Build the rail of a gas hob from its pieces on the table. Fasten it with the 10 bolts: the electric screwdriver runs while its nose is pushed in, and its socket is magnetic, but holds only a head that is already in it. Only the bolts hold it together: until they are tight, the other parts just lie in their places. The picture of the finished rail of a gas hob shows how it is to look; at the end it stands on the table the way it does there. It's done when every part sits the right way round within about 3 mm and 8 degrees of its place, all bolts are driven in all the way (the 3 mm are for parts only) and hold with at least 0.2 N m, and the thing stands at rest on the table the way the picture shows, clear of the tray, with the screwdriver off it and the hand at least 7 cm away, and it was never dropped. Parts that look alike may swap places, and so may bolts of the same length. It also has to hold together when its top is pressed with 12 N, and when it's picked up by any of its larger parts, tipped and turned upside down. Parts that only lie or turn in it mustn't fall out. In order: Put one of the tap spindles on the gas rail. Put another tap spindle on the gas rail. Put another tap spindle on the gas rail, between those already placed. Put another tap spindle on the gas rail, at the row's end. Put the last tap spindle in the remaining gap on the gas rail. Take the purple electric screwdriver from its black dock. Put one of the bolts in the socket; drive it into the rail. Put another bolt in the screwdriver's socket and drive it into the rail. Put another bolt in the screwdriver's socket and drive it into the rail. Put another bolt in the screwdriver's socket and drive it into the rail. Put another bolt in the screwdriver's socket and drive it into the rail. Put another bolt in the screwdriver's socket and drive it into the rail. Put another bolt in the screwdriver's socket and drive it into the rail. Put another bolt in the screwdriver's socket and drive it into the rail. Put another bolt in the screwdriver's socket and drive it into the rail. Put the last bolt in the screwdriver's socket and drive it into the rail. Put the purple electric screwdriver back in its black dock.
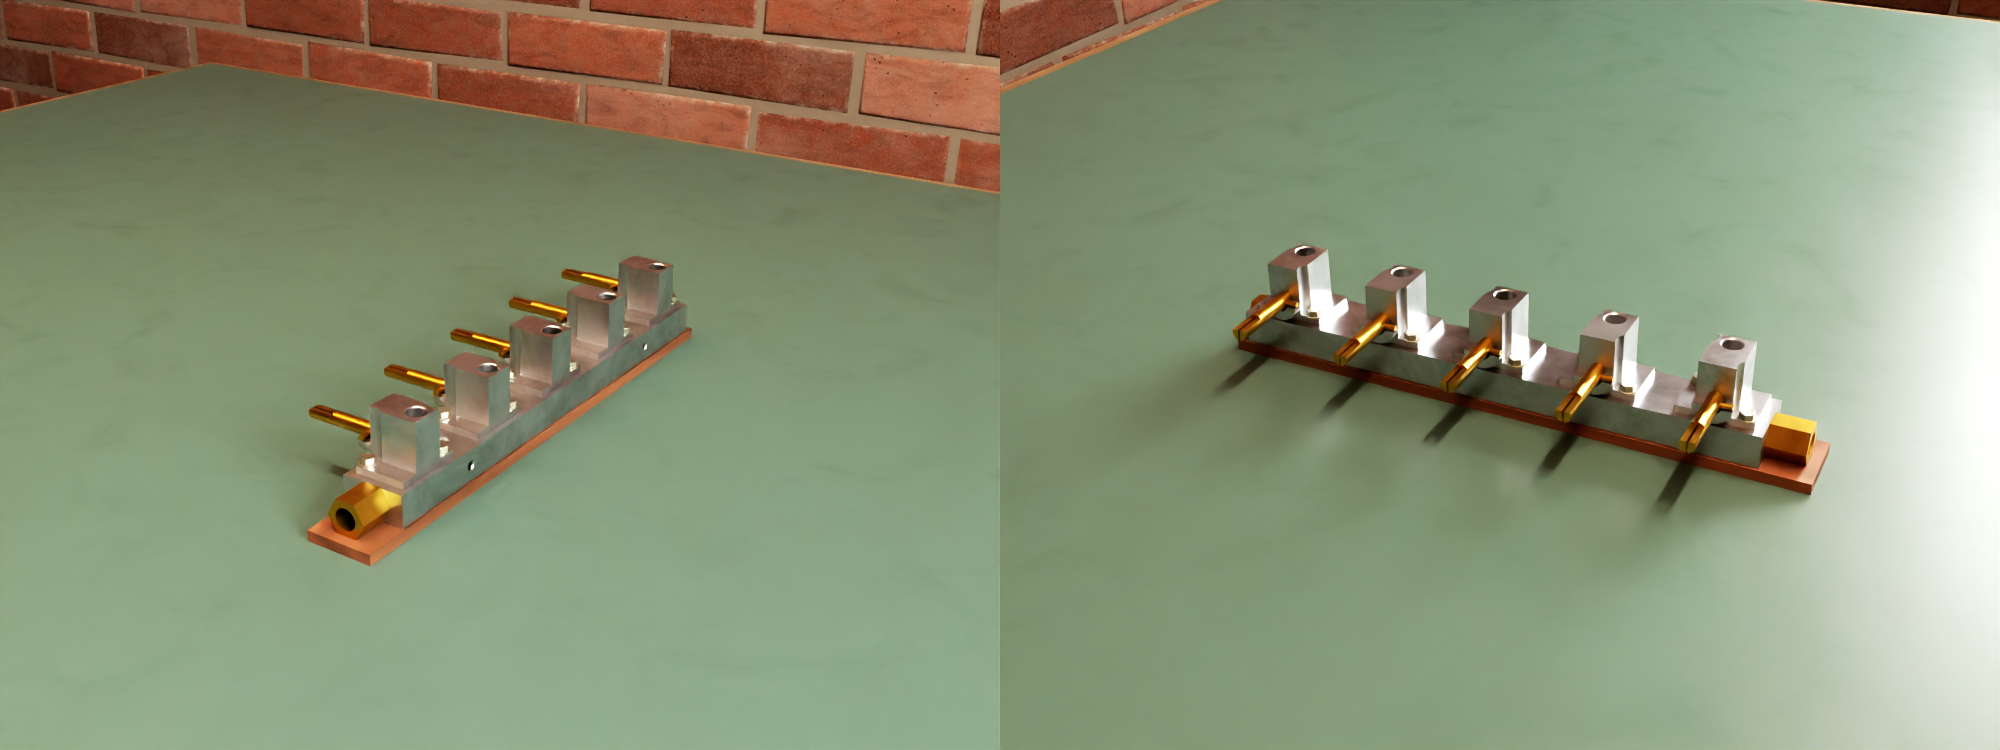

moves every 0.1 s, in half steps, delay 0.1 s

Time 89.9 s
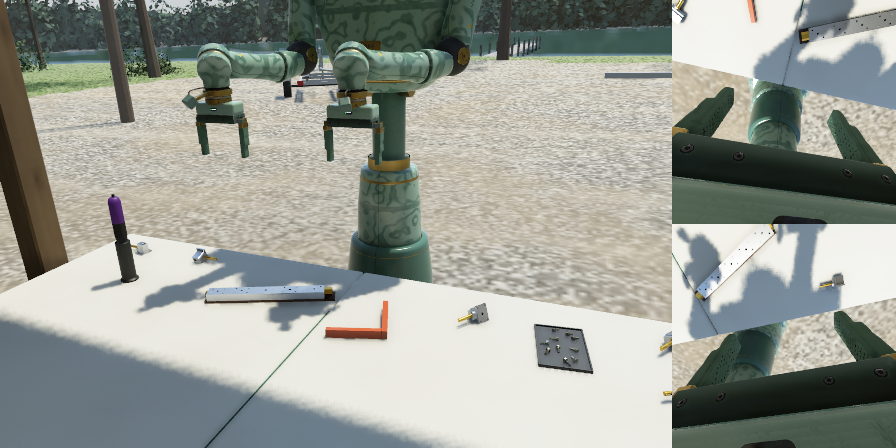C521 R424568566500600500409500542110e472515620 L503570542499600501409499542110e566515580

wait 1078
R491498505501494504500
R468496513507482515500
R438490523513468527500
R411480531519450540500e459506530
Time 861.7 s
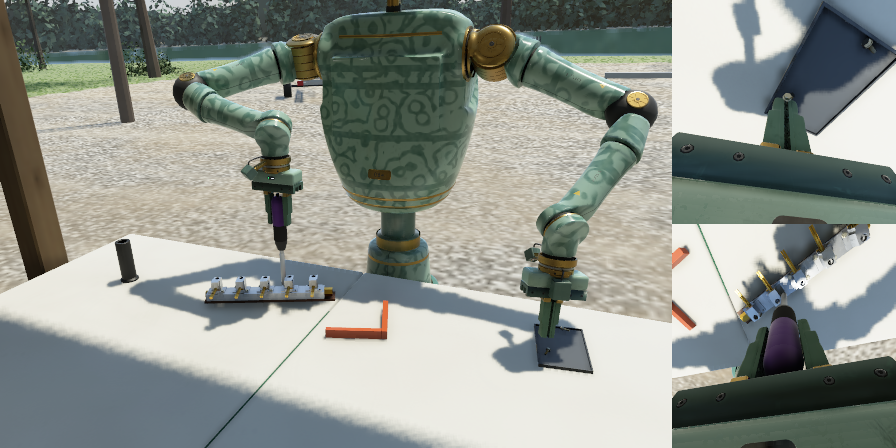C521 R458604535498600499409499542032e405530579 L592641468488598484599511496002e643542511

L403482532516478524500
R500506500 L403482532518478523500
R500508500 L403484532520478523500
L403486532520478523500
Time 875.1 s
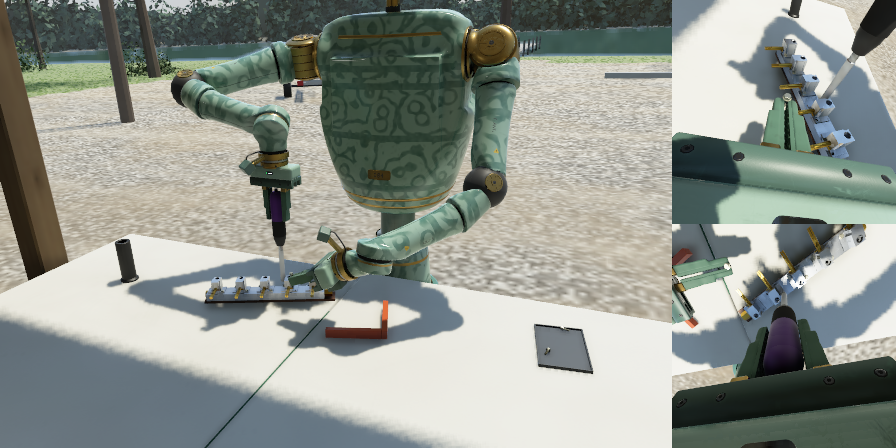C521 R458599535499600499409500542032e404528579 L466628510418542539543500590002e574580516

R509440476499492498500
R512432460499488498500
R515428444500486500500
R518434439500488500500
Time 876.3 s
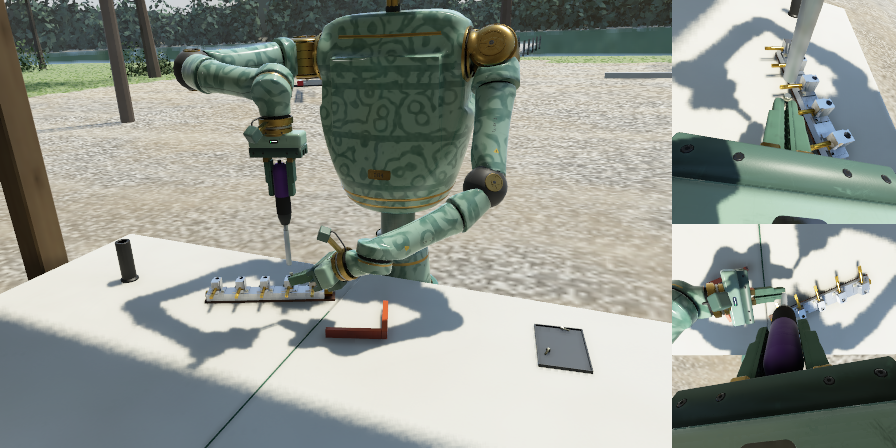C521 R465578509501600499403501522032e414515560 L466628510418542539543500590002e573580516

R501504502
hold
hold
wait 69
R501502504
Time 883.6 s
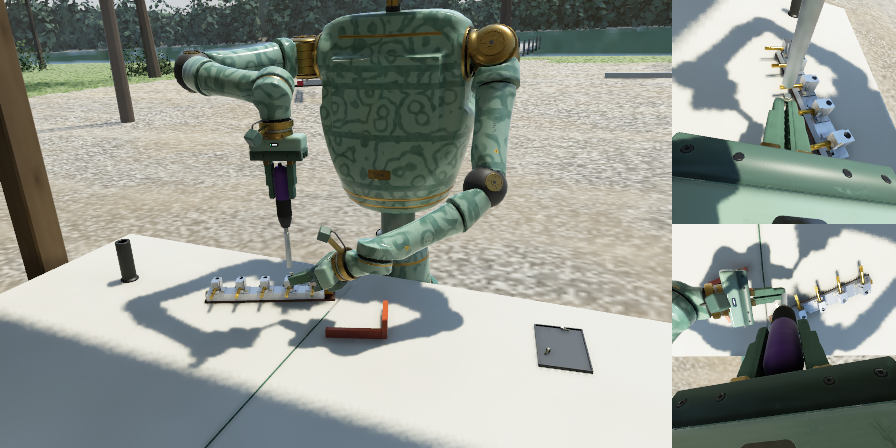C521 R465579509501600499403501523032e414517560 L466628510418542539543500591002e573580516

R502508506
R502510506
R501510504
R503508501 L502498499
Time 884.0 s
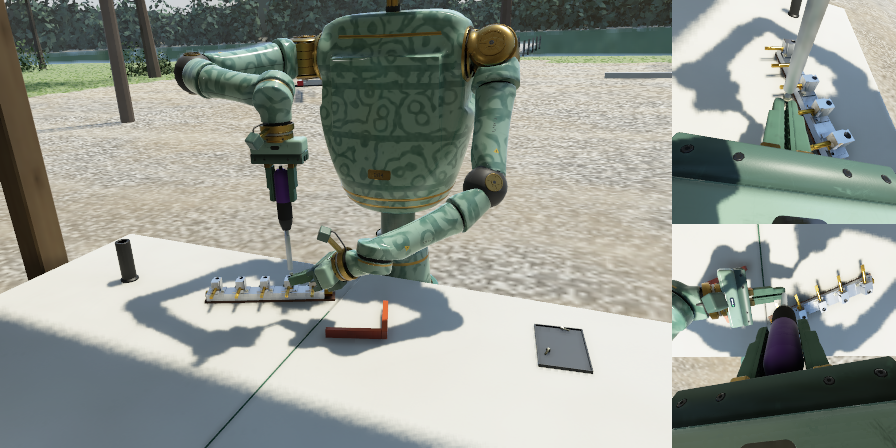C521 R465581509501600499403501523032e413518560 L466628510418542539543500590002e573580516

R503506501
R501502502
R501500502
hold
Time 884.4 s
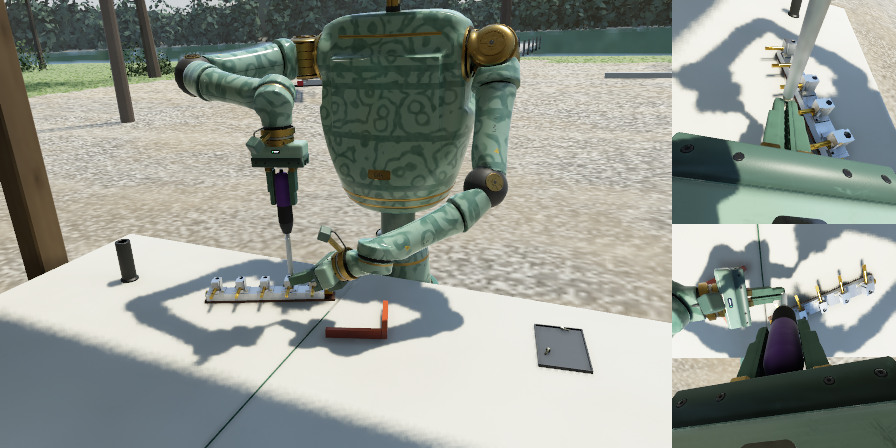C521 R465583510501600499403501522032e414519560 L467628510418542539543500591002e574580516

R503498501
R501500502500492500500
R498500501499486498500
R498500501500496500500
R502500499500510500500
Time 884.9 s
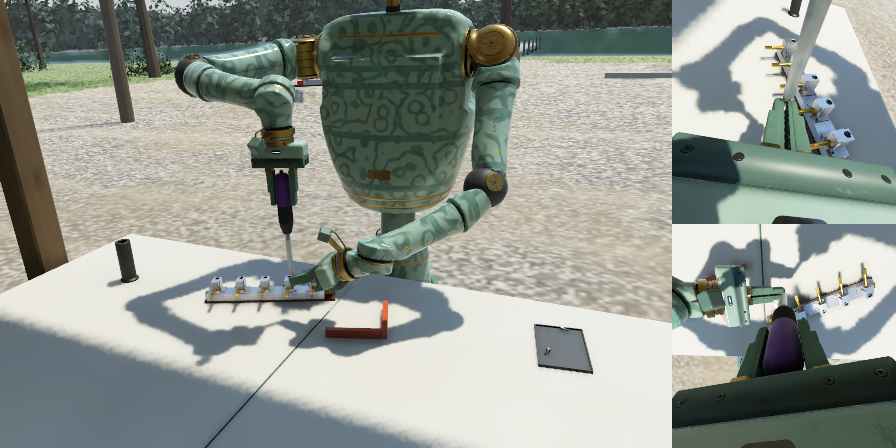C521 R465583510502600499402502517032e413519560 L467628510418542539543500591002e574580516

R504500499500516500500
R502500499500516500500
R501500502500506500500
R501498502500492500500
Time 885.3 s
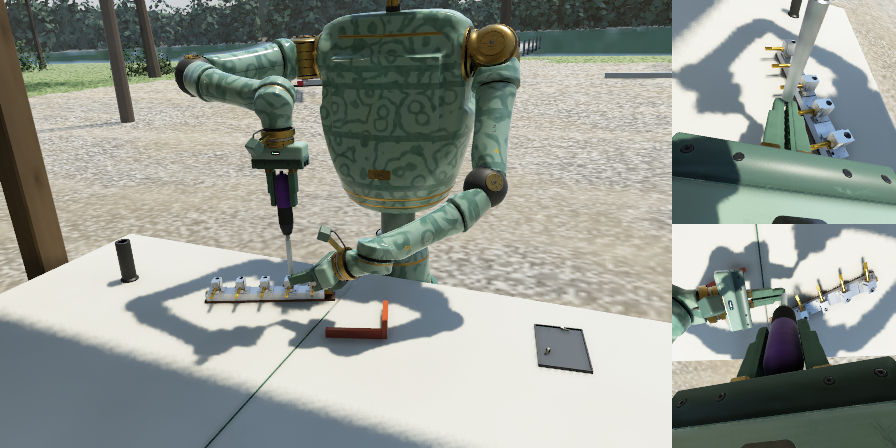C521 R465584509501600499404502526032e414519560 L467628510418542539543500590002e574580516

R501498502500490500500
hold
hold
hold
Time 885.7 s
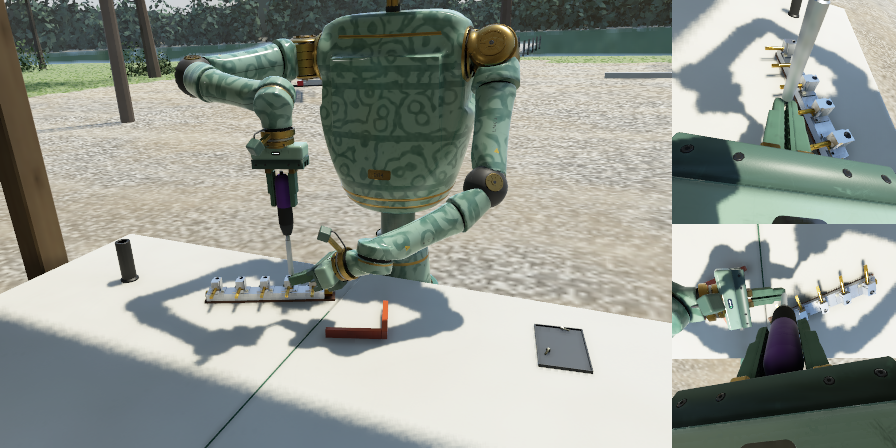C521 R465584509501600499403502522032e414519560 L467628510418542539543500590002e574580516

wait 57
L501500502500500500514
L501500502500500500508
hold
L500498500
L502498499
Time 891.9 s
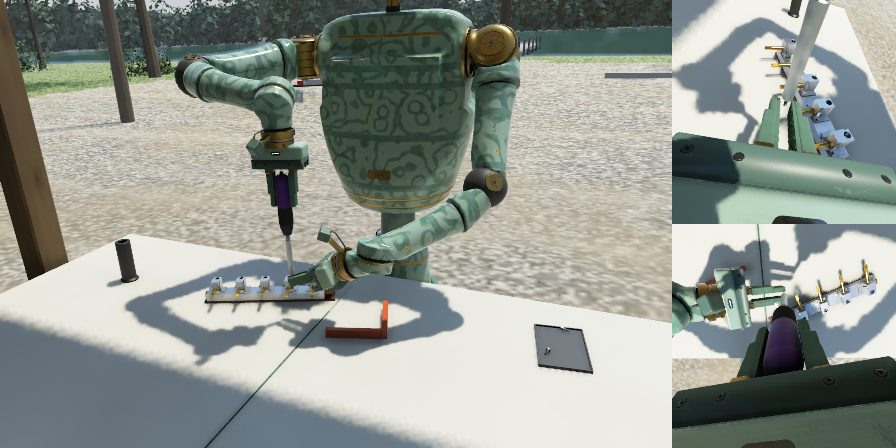C521 R465584509502600499403502522032e414519560 L467628510418542539543500590010e574580516

R500490500 L511494496
R500482500 L526490489
R501478502 L552488479501494491500
R502480506 L577492470503486482504
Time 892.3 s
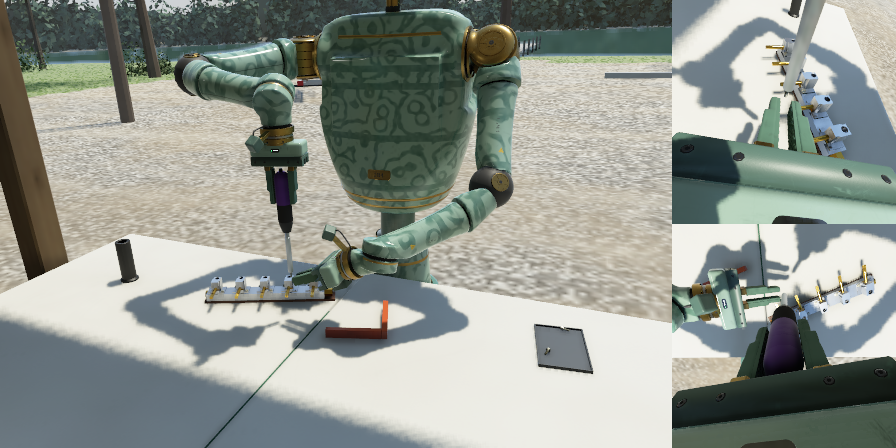C521 R465582509502600499403502522032e413518560 L470627508418542538542499591010e576580515

R504484520 L592496465504480480500e597478468
R507492540 L596502464503480478500
R508512563499500503500 L596504464503480478500
R509534577 L596506466504478480500
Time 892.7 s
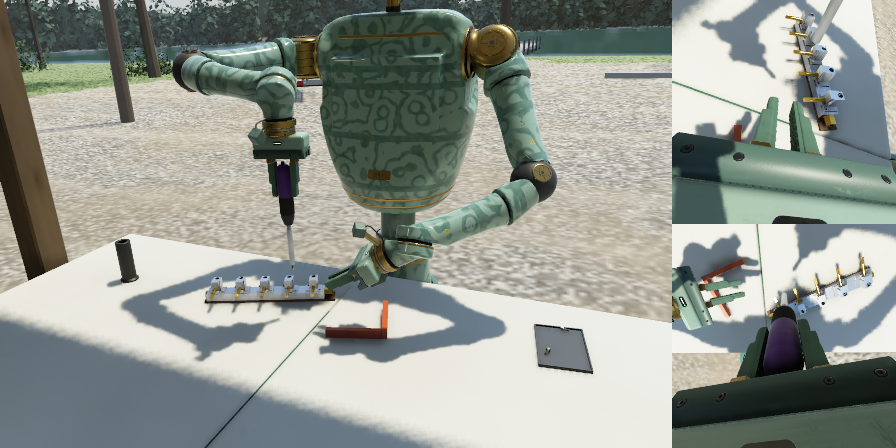C521 R466580515501600498403501523032e412516562 L490626500421555527528492596014e596575509

R509554571e485540530 L599506467506478479500
R502562552 L598506465504478480500
R497558528 L598508464504476480500
R495546510 L598506464504474482500
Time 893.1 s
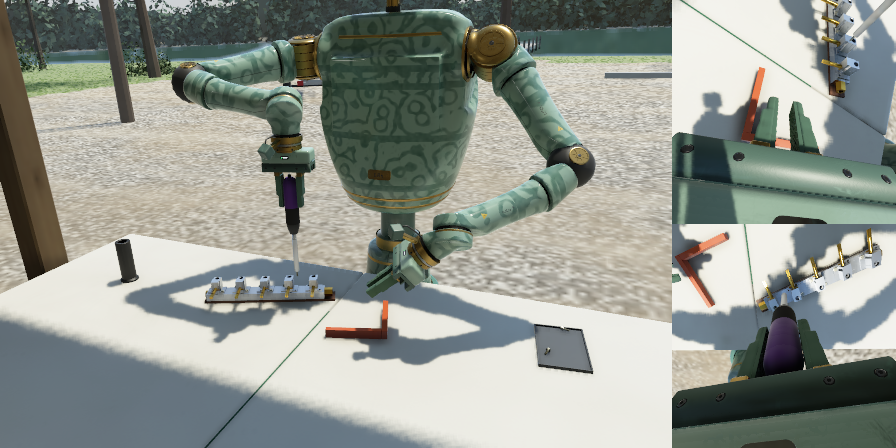C521 R467592528500600498403501522032e408524569 L511628492427566516509486599014e614568507

R496532501501500502500 L598508464503474482500
R498520501 L596510466503476482500
R499512503 L598508465503474482500
R499506503 L600508465501472483500
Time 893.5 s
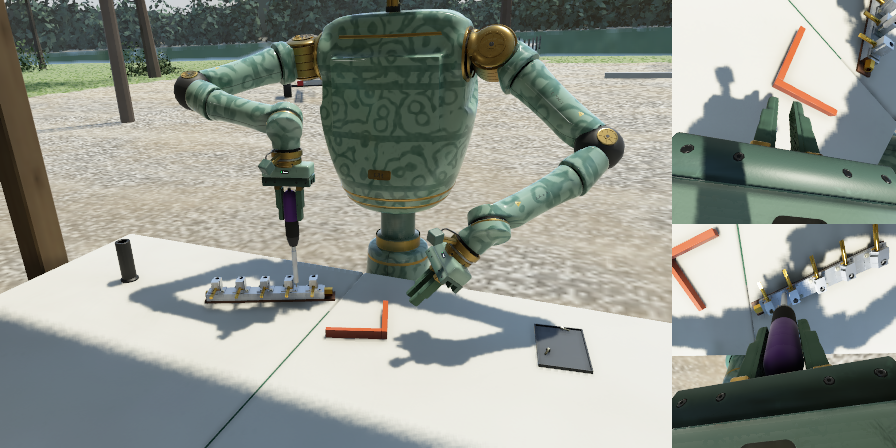C521 R466599529500600499403500522032e409529570 L533630485434575504487484598014e628559508

R499502503 L600510465501472485500
L598512465501474485500
L598514465499472485500
R500496500 L600514465498472486500
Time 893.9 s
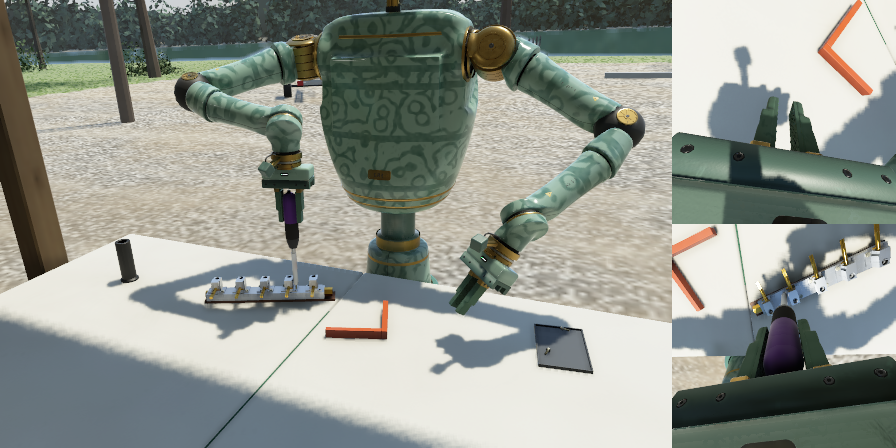C521 R466600529500600499403500522032e409529570 L554632477444583492465486593014e638550511

R500496500 L600514465498472486500
L600516465498470488500
L598522465496470489500
L594526467494472487500
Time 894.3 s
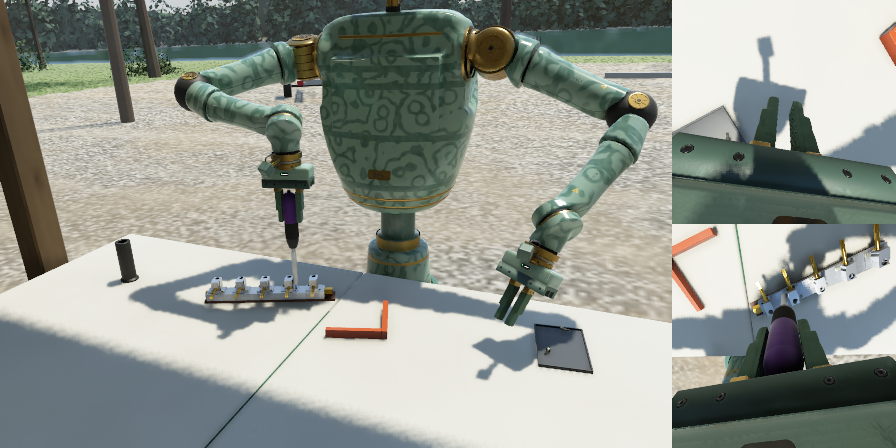C521 R466600529500600499403500522032e409529570 L576636469456587479444491583014e645543515

L582530473494476489500
L563534479495478491500
L535532486496484495500
L515528495499492496500
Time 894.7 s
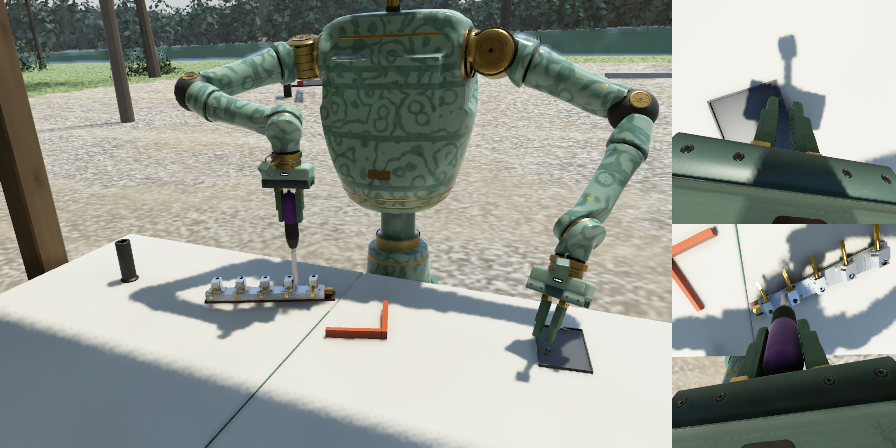C521 R466600529500600499403500522032e409529570 L592643463466589469430498572014e647543517

L506518498
L500510500
hold
L501500502
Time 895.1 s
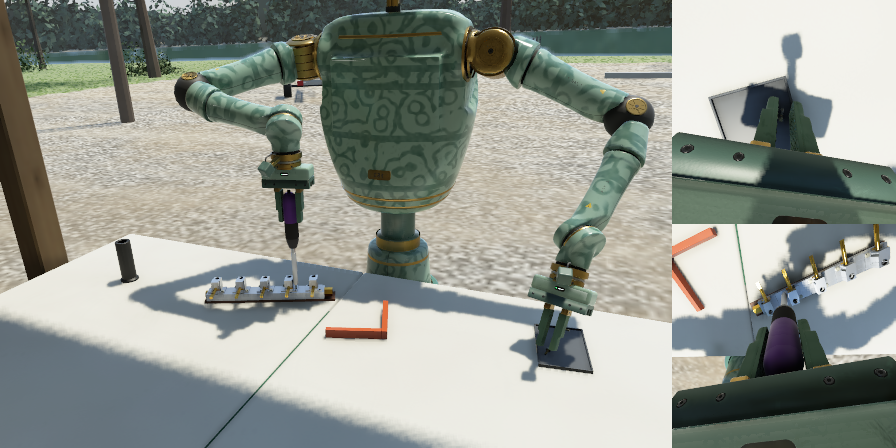C521 R466600529500600499403500522032e409529570 L592646463468589468429499570014e646546518

hold
hold
hold
hold
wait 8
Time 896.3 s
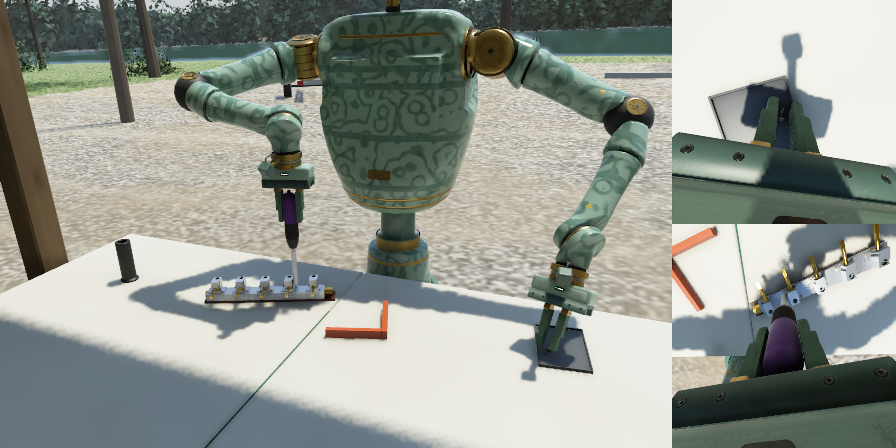C521 R466600529500600499403500522032e409529570 L593646463468589468429499570014e646546518

hold
hold
hold
hold
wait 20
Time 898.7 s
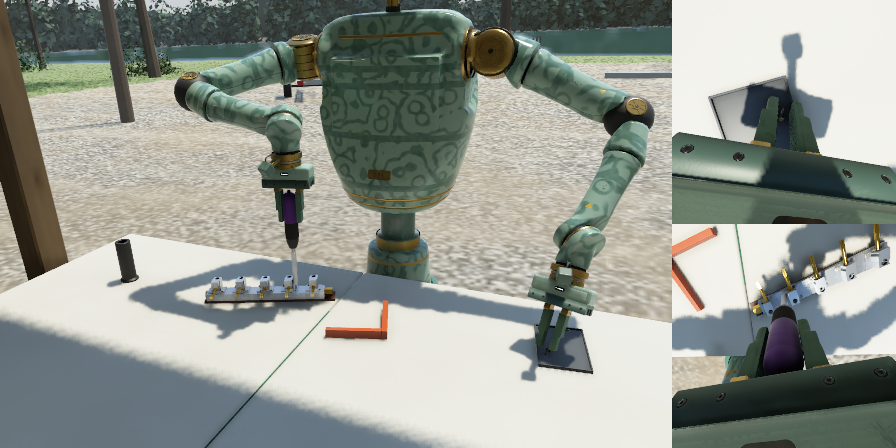C521 R466600529500600499403500522032e409529570 L593646463468589468429499570014e646546518

hold
hold
hold
hold
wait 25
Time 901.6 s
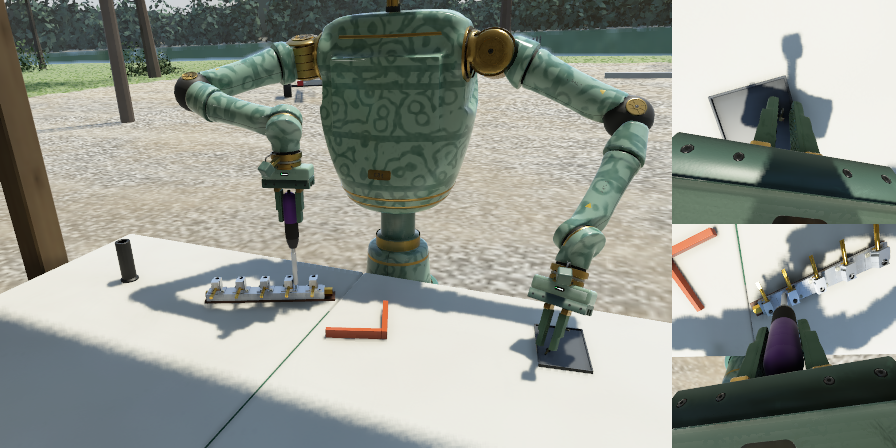C521 R466600529500600499403500522032e409529570 L593646463468589468429499570014e646546518

hold
hold
hold
hold
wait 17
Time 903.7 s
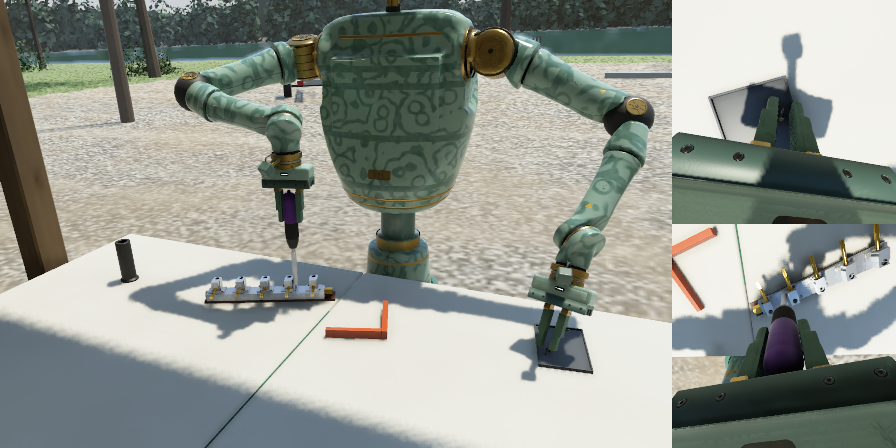C521 R466600529500600499403500522032e409529570 L593646463468589468429499570014e646546518

hold
hold
hold
hold
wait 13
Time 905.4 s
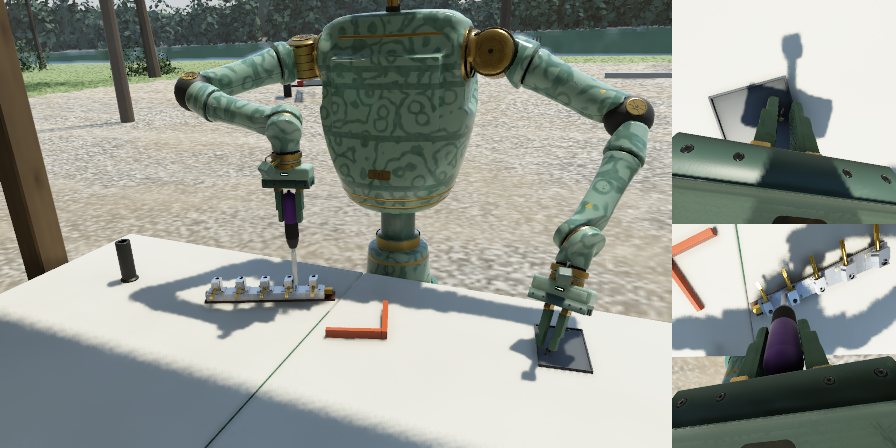C521 R466600529500600499403500522032e409529570 L593646463468589468429499570014e646546518

L500500500500500500495
R498500501 L500504500
R496502501 L502508499500498500500
R496504501 L503510501
R497502499 L501510502
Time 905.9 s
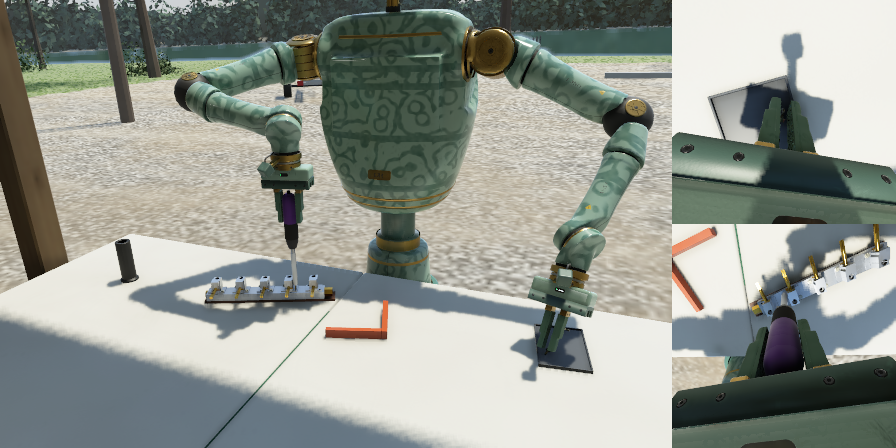C521 R465601529500600499403500523032e408530570 L593647463468589468429499570009e645547518

R502500499 L500508500
R505498503 L500506500
R501498504 L501506502
R497498505 L501504502
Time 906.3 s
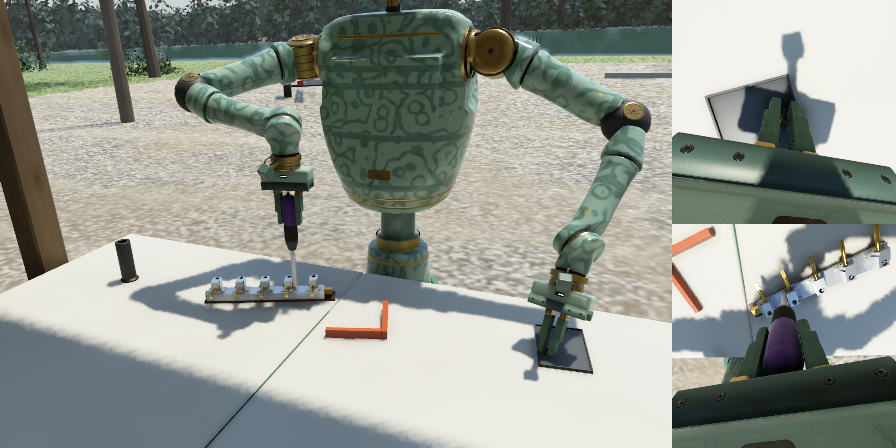C521 R465601529500600499403500523032e409530570 L593649463468589468428499570009e645548518

R496498501499500498500
R497498499
R501500497
R503500501
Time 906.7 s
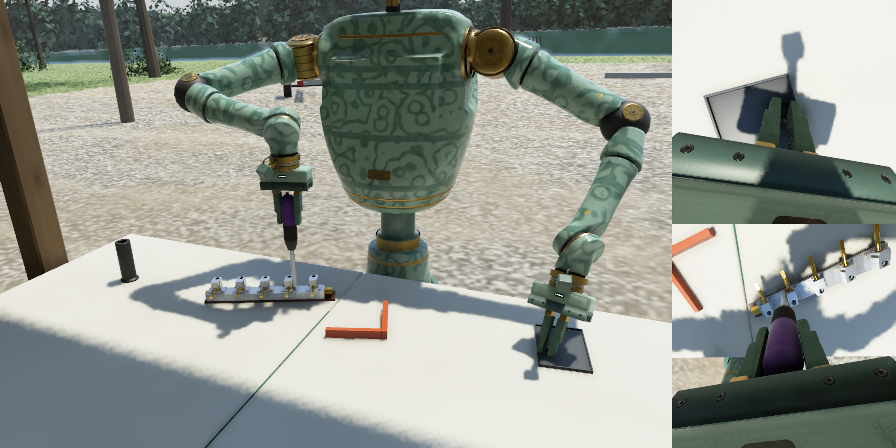C521 R465601529500600498403501522032e408530571 L593650463468589468428499570009e644549518

hold
hold
hold
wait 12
L501500502500500500491
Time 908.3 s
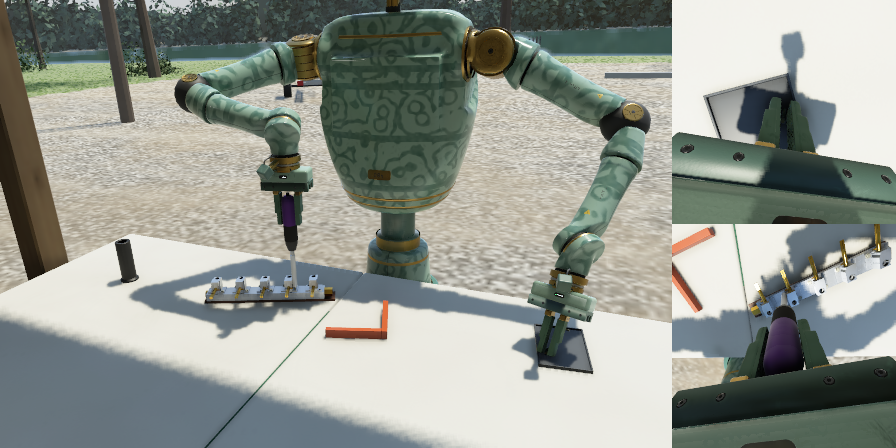C521 R465602529500600498403500522032e408530571 L593650463468589468428499570009e644549518

R502504499
R502512499
R500512500
R500508500
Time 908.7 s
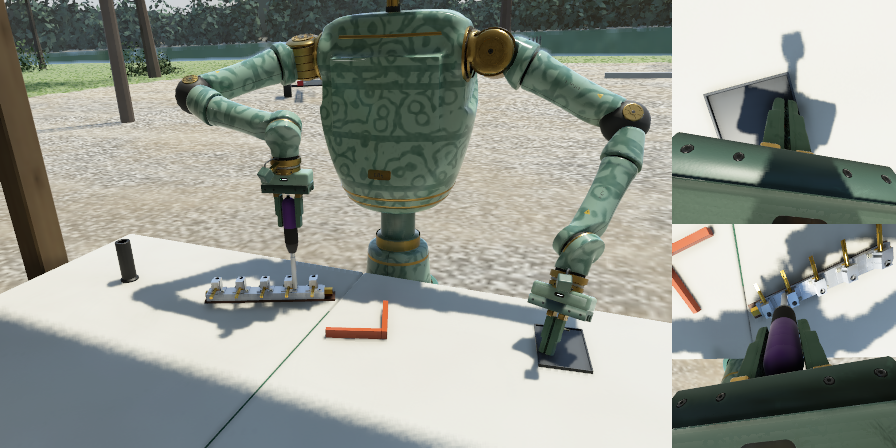C521 R465603529500600498403500522032e409531571 L593650463468589468428499570002e644548518

hold
hold
R500506500 L499490498
L497478499
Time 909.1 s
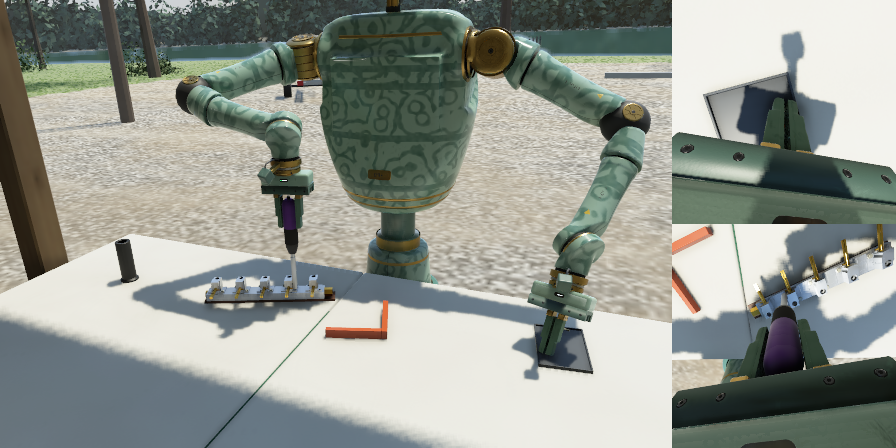C521 R465604529500600499402500522032e409531571 L593649463468589468428499570002e644549518

L480464509508494504500
R499506503 L456454519518486511500
L434456524526480515500
R500506500 L423468530528480514500
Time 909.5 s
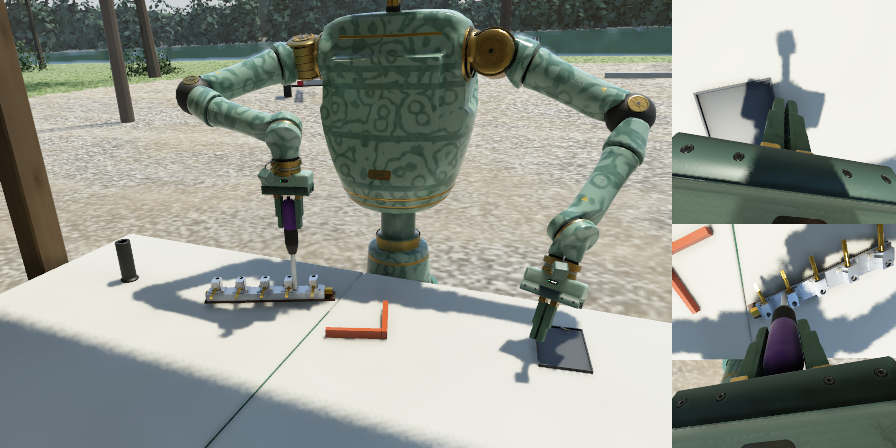C521 R465604529500600498402500522032e409532571 L587641465466590474424490564002e646545517

R500508500 L417478530528480514500
L417482530530478513500
L415486530529478511500
L415488530528480510500
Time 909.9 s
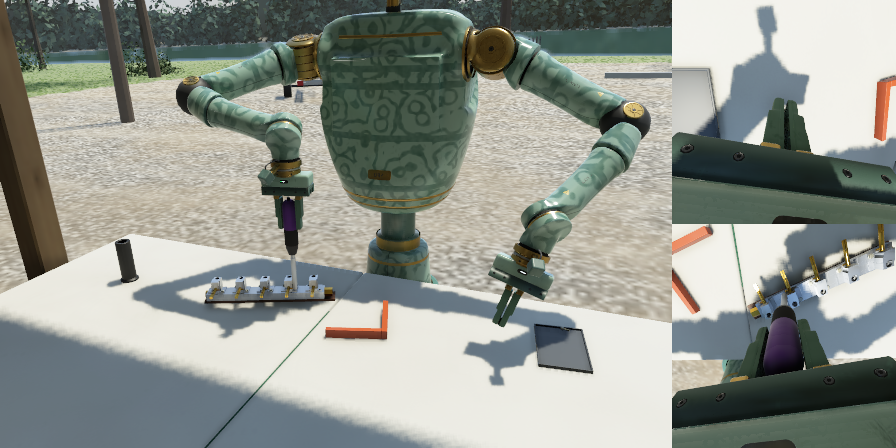C521 R465604529500600499402500522032e409532571 L571637471461591486417472549002e643548515

L416490532530480509500
R500506500 L418490531530478507500
L417490529529478505500
R501506502 L415492530529480505500
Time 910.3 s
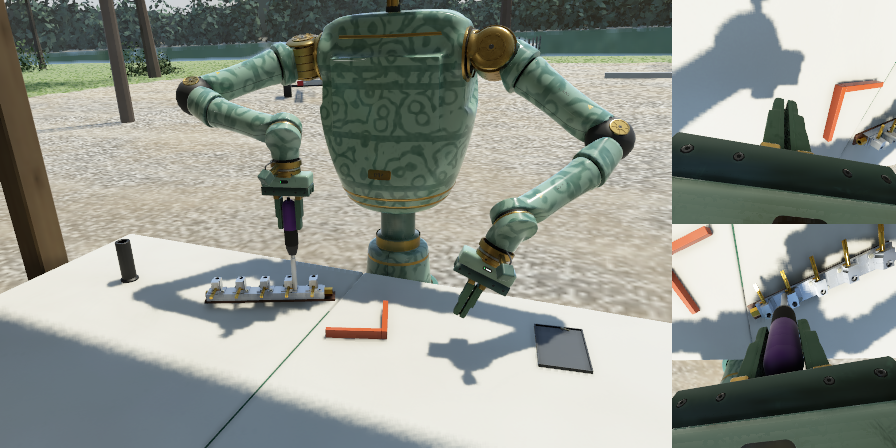C521 R465604529500600499402500522032e409532571 L551635479456590500413457524002e635556512

L415494530531480505500
L415492530531478505500
R500506500 L417492529530478503500
L417492529530480501500
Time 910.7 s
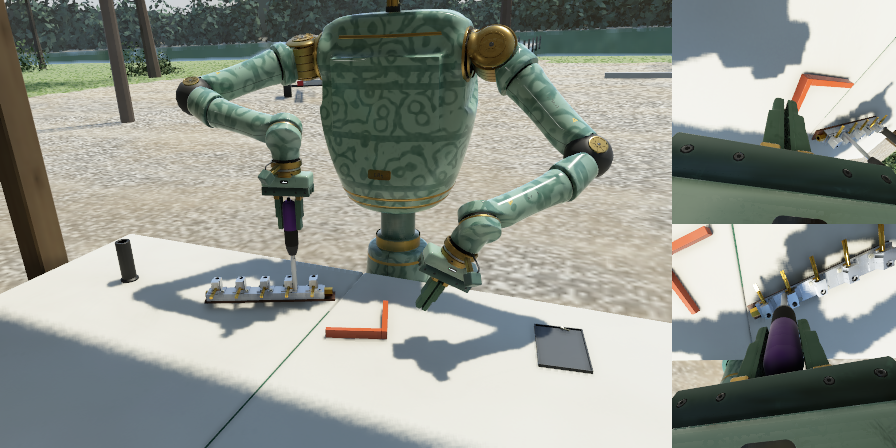C521 R465605529500600498402500522032e409532571 L532633485452587514413451499002e623563508

L415492530532480500500
L415492530532480500500
L417492529531480498500
L417494529530480496500
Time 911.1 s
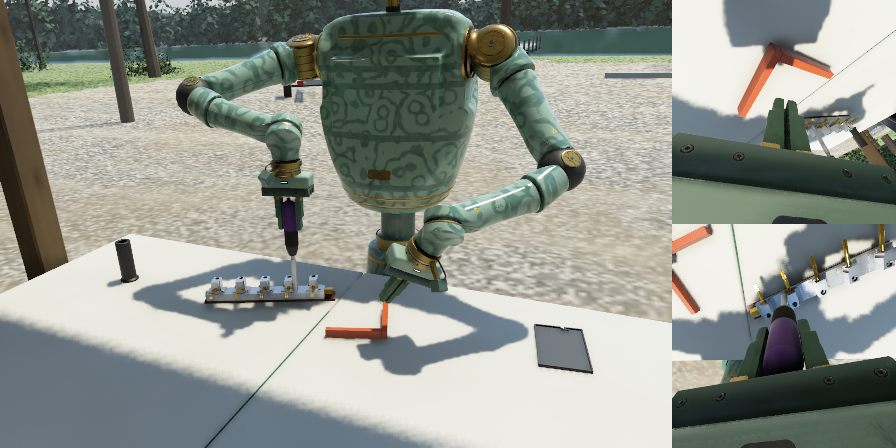C521 R465605529500600499402500522032e409532571 L516632490449583525414454477002e609569505

L417494529530482496500
L417494529530482496500
L417492529532482494500
L419492529532484494500
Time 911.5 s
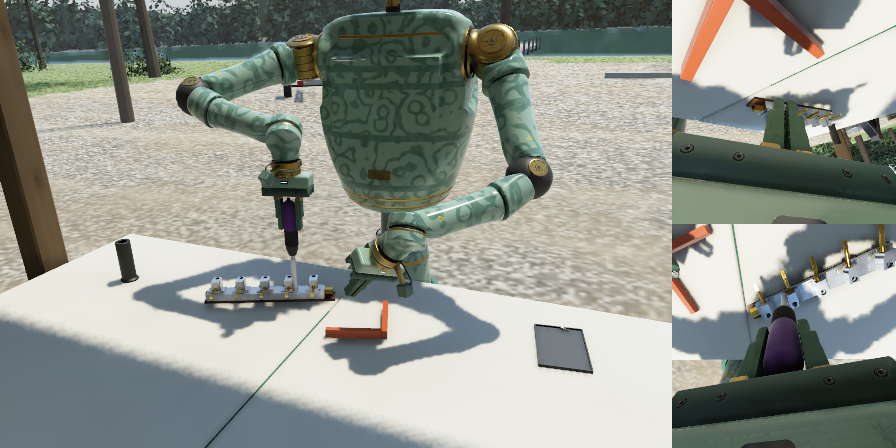C521 R465605529500600499402500522033e409532571 L496631498447576538418467453002e592572504

L420492531532484494500
L418492531533484491500
L425494529528486491500
L436494523525490492500
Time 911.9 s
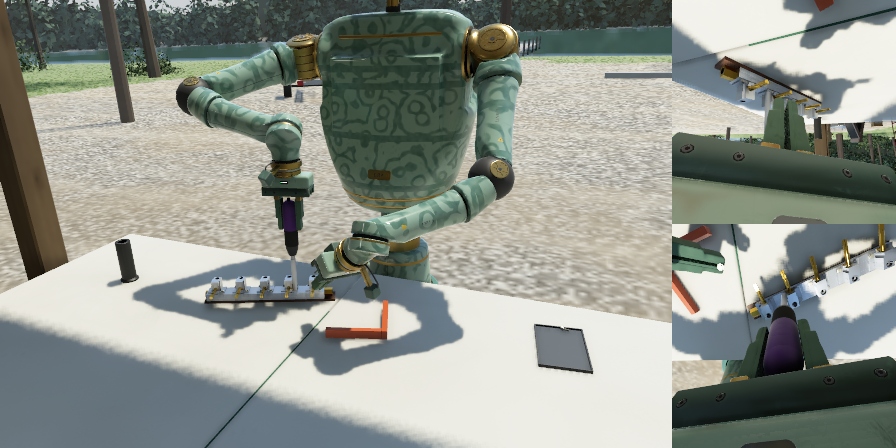C521 R465605529500600499402500522033e409532571 L478629504447568550423486438002e573572505

L449494519520492496500
L462496513513494496500
L475498508509496497500
L485498505506496498500
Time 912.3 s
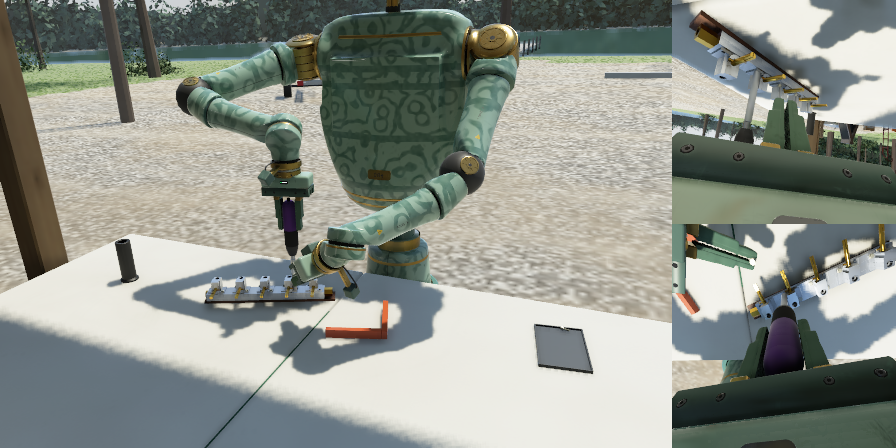C521 R465605529500600499402500522033e409532571 L468629508447563557426498433002e559569508

hold
hold
L500500500
hold
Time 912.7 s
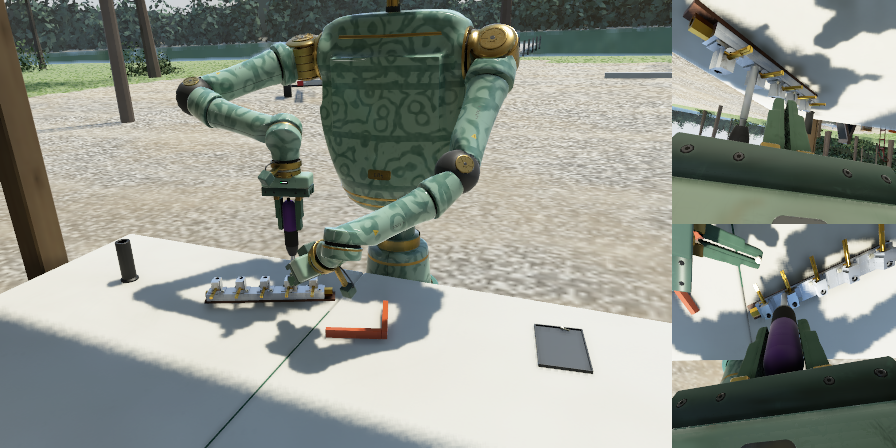C521 R465605529500600499402500522033e409532571 L467629508446563557427499432002e556569509

hold
hold
hold
hold
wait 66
